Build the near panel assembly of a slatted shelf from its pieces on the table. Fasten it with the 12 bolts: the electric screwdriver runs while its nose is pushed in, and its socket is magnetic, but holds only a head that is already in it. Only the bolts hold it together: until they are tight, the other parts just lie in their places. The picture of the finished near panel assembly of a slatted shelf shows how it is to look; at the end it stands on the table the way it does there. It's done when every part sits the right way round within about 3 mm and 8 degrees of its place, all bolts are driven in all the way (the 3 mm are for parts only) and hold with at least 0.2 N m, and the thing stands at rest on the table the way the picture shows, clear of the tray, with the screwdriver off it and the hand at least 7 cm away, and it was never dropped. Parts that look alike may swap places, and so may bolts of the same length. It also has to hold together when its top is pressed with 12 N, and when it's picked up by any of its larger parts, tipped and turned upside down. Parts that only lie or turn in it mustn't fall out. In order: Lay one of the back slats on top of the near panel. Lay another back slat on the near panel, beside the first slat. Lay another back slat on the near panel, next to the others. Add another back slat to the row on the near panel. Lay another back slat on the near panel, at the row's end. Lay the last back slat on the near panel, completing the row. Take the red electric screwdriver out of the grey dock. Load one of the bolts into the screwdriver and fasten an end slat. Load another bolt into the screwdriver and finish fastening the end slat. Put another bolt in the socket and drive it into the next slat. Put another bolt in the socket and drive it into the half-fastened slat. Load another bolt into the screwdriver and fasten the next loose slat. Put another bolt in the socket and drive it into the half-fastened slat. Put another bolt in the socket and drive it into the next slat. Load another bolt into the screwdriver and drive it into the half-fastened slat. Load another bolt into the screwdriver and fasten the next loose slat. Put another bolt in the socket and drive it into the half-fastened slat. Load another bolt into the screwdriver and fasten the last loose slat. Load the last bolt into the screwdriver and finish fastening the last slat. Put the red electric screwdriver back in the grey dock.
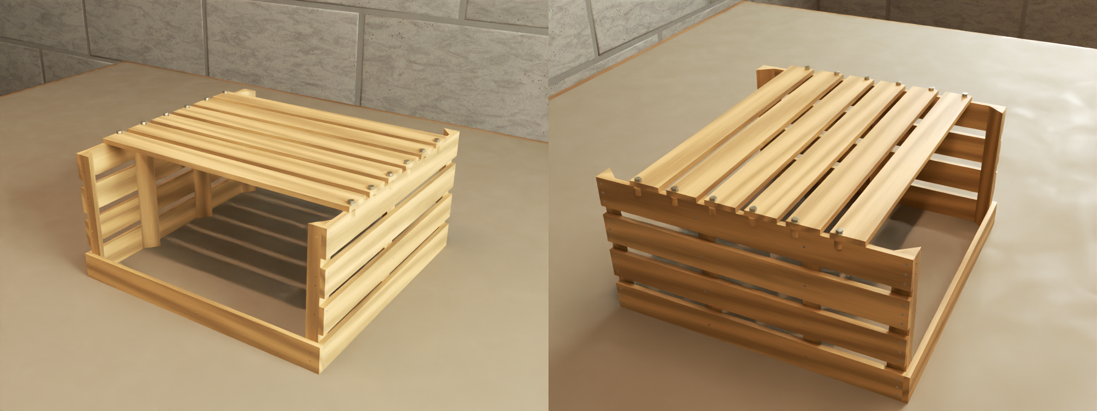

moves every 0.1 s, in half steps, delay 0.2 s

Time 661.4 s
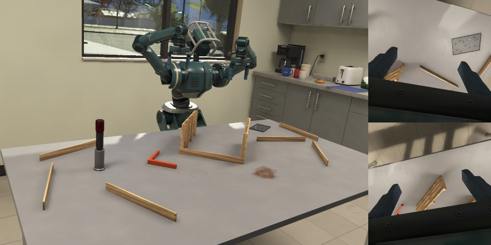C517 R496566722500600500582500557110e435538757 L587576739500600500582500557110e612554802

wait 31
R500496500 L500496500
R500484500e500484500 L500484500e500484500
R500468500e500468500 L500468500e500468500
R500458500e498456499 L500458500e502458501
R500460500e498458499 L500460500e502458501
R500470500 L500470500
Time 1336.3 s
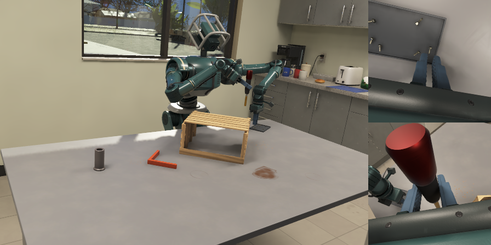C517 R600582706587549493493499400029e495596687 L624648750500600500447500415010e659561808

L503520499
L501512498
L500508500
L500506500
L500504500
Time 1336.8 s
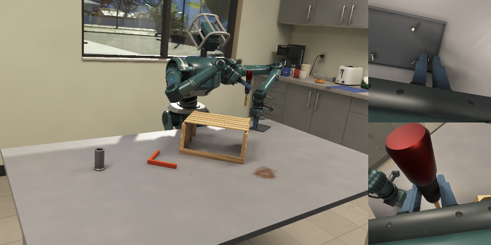C517 R600581706587549493493499400029e495596687 L625653750501600500446500416010e659564806

Le502510501
hold
hold
L500504500500500500496
hold
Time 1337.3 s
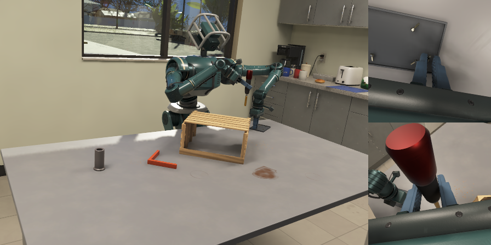C517 R600581706587549493493498400029e495596687 L625653750500600500446500416010e659565807

hold
hold
hold
L503504504503500499500
hold
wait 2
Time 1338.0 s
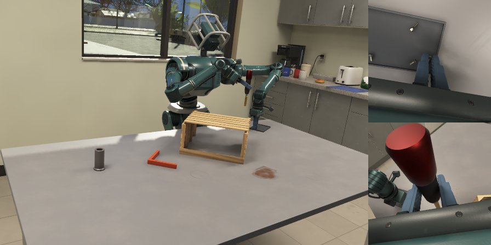C517 R600582706587549493493499400029e494596687 L625653750500600500446500416006e659565806

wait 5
L503500504
L505494503
L509488500
L513488497
L518494496
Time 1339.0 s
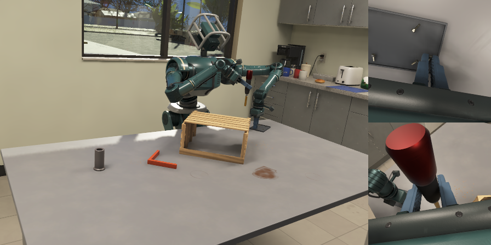C517 R600582706587549493493499400029e495596687 L626652750501600500446501416006e659564807

L518502496
L513508497
L504510500
L503508499
hold
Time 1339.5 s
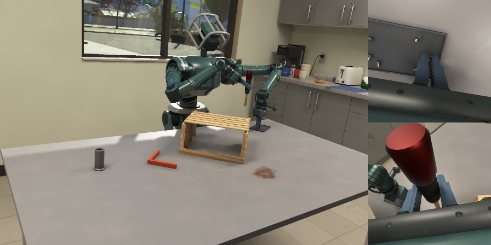C517 R600581706587549493493498400029e495596687 L629653749500600501446501416006e660565808

L500502500
hold
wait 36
L500502500500500500505
hold
hold
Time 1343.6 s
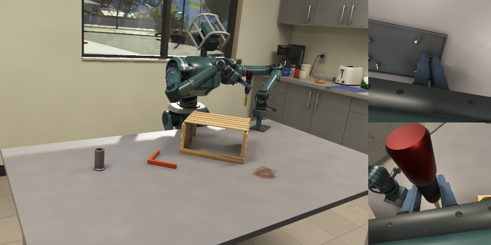C517 R600581706587549493493498400029e495596687 L629653749501600500446501416010e660565808

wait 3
L498498499
L498496499
L500490500
L500484500
L497478501500500500503
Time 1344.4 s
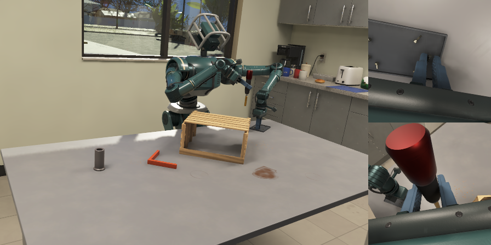C517 R600582706587549493493499400029e495596687 L629653749501600500446501416011e660565808

L494476504
L494478504500500500495
L495480502
L495484504
L495490504
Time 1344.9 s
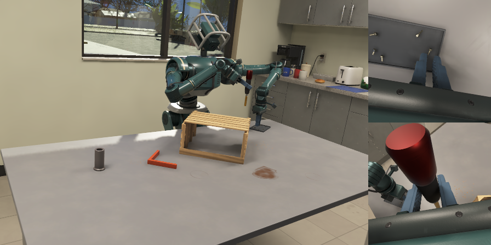C517 R600581706587549493493499400029e495596687 L628647749501600500446501416007e660562810

L496494503
L499496502
hold
hold
hold
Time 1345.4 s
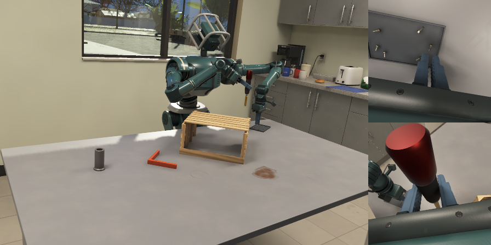C517 R600582706587549493493499400029e495596687 L627645750501600500446501416007e660562811

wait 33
L500506500500504500500
L500514500500510500500
L501524503500516500500
L503528504500520500500
L501528503500514500500
L500522500500508500500
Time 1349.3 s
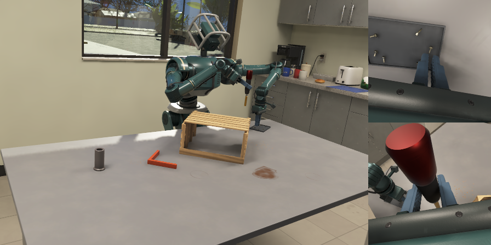C517 R600582706587549493493498400029e495596687 L628650750501600500437501422007e660564810

L500518500
L498512499
L498508499
L500506500
hold
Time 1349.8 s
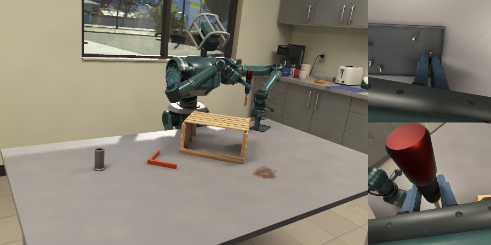C517 R600581706587549493493498400029e495596687 L628654750501600500434501424007e660566808

L500502500
hold
L500504500500500500493
hold
hold
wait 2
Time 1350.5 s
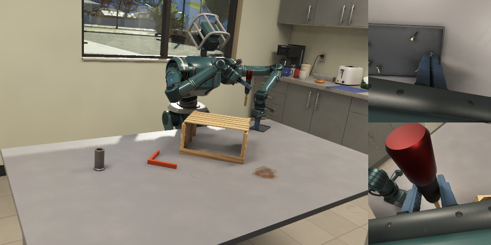C517 R600581706587549493493498400029e495596687 L627654750500600500434500424002e660566808

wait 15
L503502504
L504498502
L503490499501502498500
L501480494502508501500
L501470485505520503500
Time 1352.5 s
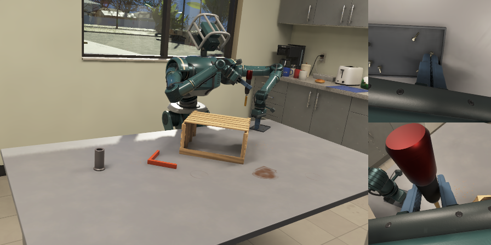C517 R600582706587549493493499400029e495596687 L628653750501600500434501425002e660566809

L503462472508532502500e490478475
L500452460503542504500
L497446453496550507500
L495446448485554508500
L491450444475554510500
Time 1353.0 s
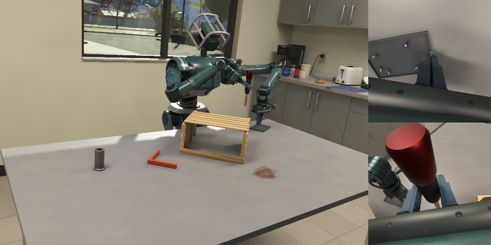C517 R600581706587549493493498400029e495596687 L628642742498600503414500449002e658561804

L486458448468546510500
L482464452462540512500
L477464452455538513500
L474464453448536514500
L471470456446534513500e512524542
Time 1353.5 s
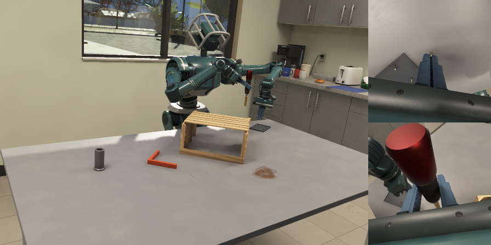C517 R600581706587549493493499400029e495596687 L624631728485596476402483492002e660563809

L467472459445532515500
L461472458443534516500
L459474461440534517500
L457476465441532515500
L458480472443532516500
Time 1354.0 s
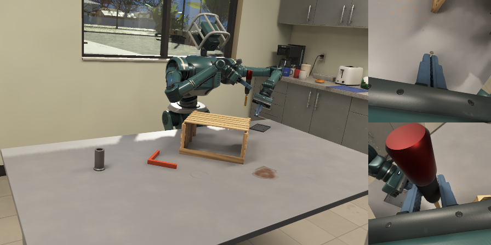C517 R600582706587549493493499400029e494596687 L615624717460570441409477535002e662573819

L457484478443532516500
L458486481444532514500
L459488484452528511500
L463488485461524510500
L465484485474516507500
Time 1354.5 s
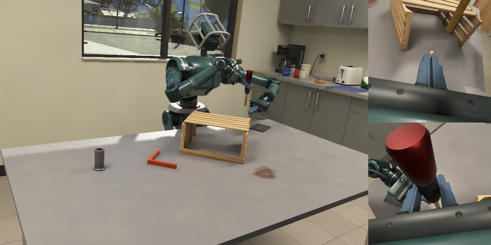C517 R600581706587549493493499400029e494596687 L604619711434529431426492567002e659597820

L470482485485510503500
L479486489
L488490494
L493492496
hold
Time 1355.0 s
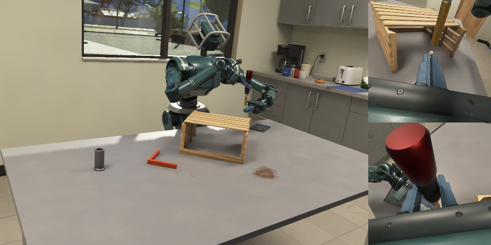C517 R600581706587549493493498400029e494596687 L597616707427518434432499574002e656604816

hold
L500500500
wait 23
L500496500
L498494499
L496492498
L496490495
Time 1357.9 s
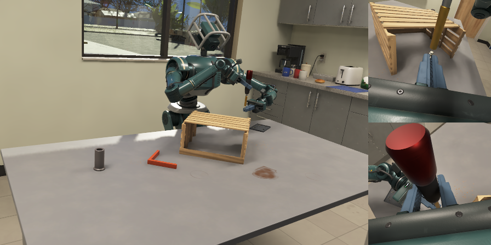C517 R600582706587549493493499400029e494596687 L597615707427518434432499574002e657604815

L499490497
hold
L504498502
L503496504
hold
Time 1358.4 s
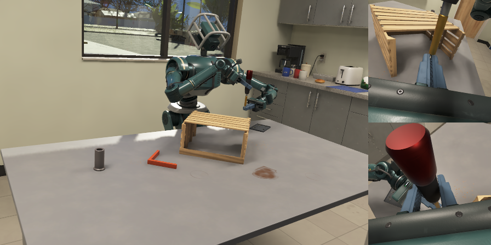C517 R600581706587549493493499400029e494596687 L596613706427519434432499574002e657603815

L500494500
L500496500
hold
L500498500
hold
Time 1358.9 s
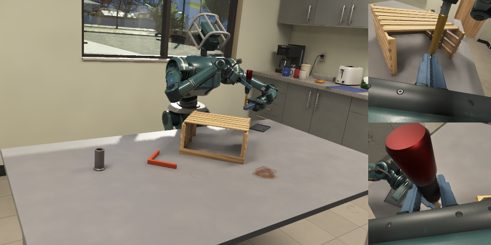C517 R600581706587549493493498400029e494595687 L597613707428519434432499574002e657602815

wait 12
L500496500
hold
R500500500502498501500 L500498500499502502500
R500498500502492501500 L500498500499508502500
R502498501500486500500 L499498502499514502500
R501498503500480500500 L501498503500520500500
R500496504500474500500 L501498503498526499500
R500498504500468500500 L500500500498532499500
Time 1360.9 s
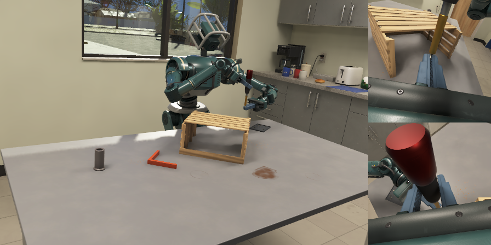C517 R600581706587549499500499400029e493596687 L597612707423518439438499578002e656604812

R498498504500466500500 L500502500500534500500
R497498505500466500500 L500502500502534501500
R497498505500466500500 L499500502500534500500
R499498506500466500500 L497500501500534500500
R496498507501466498500 L498500499500534500500
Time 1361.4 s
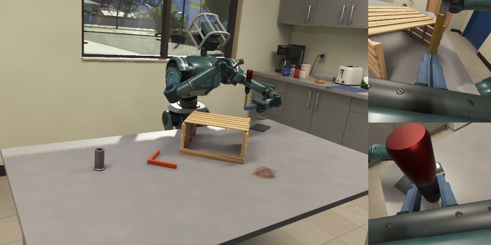C517 R600581708583550525530499404029e494597688 L597613707408518465464499593002e652605799

R496498507501470498500 L498500499500530500500
R498500504500476500500 L498502499500524500500
R498500504498482499500 L500500500500518500500
L500500500
R500498500500502500500 L499500502500498500500
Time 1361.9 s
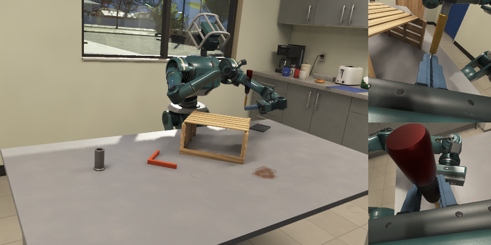C517 R600581709573549547554499416029e499597688 L597613706402518491490499600002e646603786

R503500499500512500500 L499500502500488500500
R503500499500520500500 L502498501500480500500
R502498496500526500500 L500498500500474500500
R501498494499532502500 L502498501500468500500e529504557
R501498494500534500500 L502498501500466500500
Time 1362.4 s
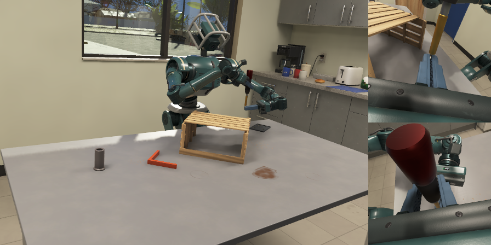C517 R600581709577549540547498412029e496597688 L597613706403518483482499598002e649604793

R501500494500534500500 L502498501500464500500
R501498494500534500500 L500500500500466500500
R501498494500534500500 L500500500500466500500
R499498493500534500500 L500500500500468500500
R498498495500530500500 L500500500500470500500
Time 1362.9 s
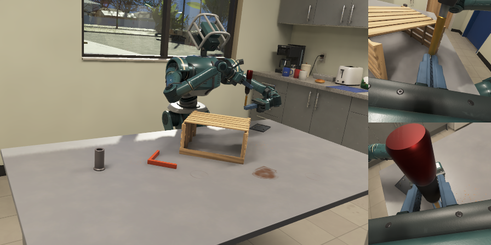C517 R601581707586549515517499402029e492595687 L597612707413518453452499588001e655605808

R497498496498524499500 L500500500500476500500
R498498499498518499500 L502500501500484500500
R501498498500510500500 L502500501500490500500
R500498500500504500500
R498498499
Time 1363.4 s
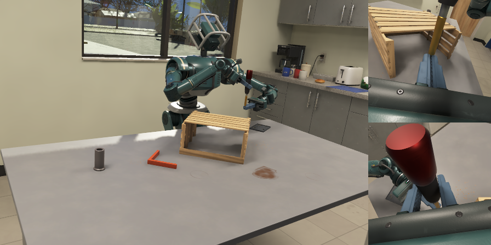C517 R600581706587549495495499400029e493594687 L597612707426518435434499575001e657603815

hold
hold
hold
hold
hold
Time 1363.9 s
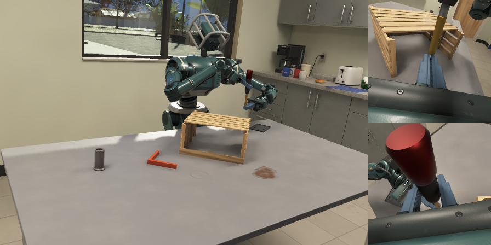C517 R600581706587549494494499400029e493594687 L597612707427518435433499575001e657603815

L500500500500500500515
L500502500500500500506
hold
hold
hold
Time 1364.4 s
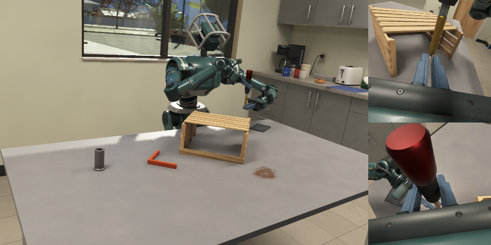C517 R600581706587549494494499400029e493594687 L597612707427518435433499575004e657603815

L498500499
hold
L500502500
L500506500
L500514500
L500518500
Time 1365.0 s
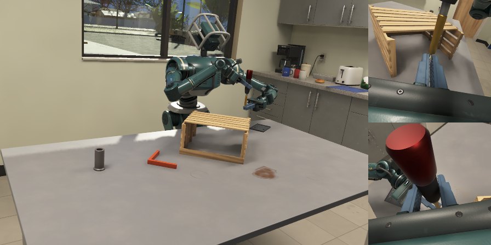C517 R600581706587549494494499400029e493594687 L597613707427518435433499575004e657604815

L500516500
L500512500
hold
hold
hold
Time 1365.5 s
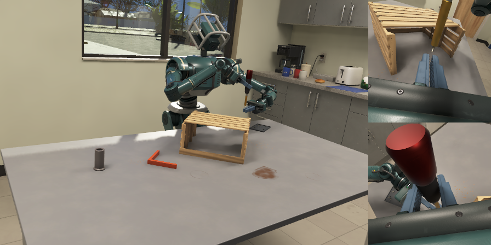C517 R600581706587549494494499400029e493594687 L597616706427518435433499575004e656606815

hold
hold
hold
hold
hold
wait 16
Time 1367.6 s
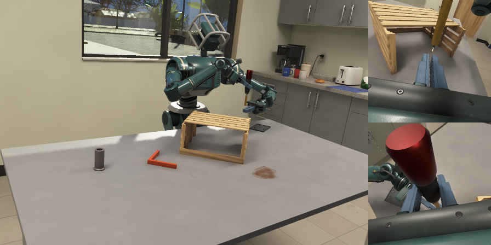C517 R600581706587549494494499400029e493594687 L597616706427518435433499575004e656606815

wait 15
R500498500
R500496500
R495488497
R487478491500498500500
R472470479500496500500
R457468469500492500500
R441466457500490500500
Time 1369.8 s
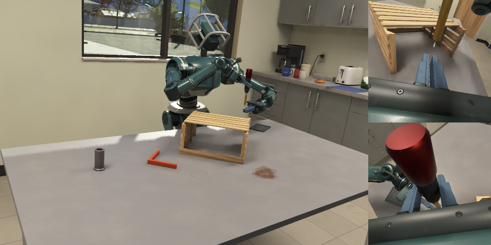C517 R598578705587549495495499400029e491592686 L597616707427518435433499575004e656606815

R431468447500490500500
R425472440501490498500
R425476440501490498500
R428478443500492500500
R431480447500492500500
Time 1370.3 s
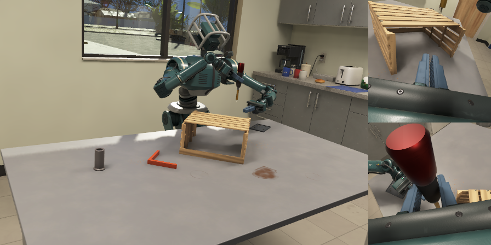C517 R581570691587549503504499400029e473590688 L597616706427518435433499575004e656606815

R432486448500492500500
R431492447500492500500
R428496448500492500500
R423498448500494500500
R423504448500494500500
